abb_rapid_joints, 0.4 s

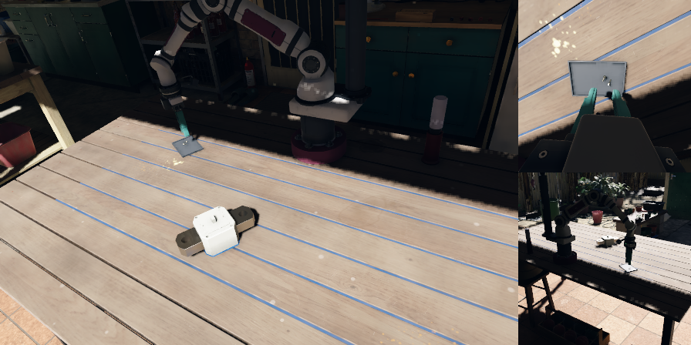R joints 73 48 85 -15 55 -56, 134 -441 54, -1 2 -100, -52 -85 -1, 27. Camera 872 454 650, -63 -51 -59, -54 83 -14
MoveAbsJ [73.1,48.1,85.5,-15.3,55.3,-56.1], vmax, fine, tool0;
g_MoveTo 26.7;

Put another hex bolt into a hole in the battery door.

MoveAbsJ [74.3,50.0,85.3,-13.8,52.2,-53.9], vmax, fine, tool0;
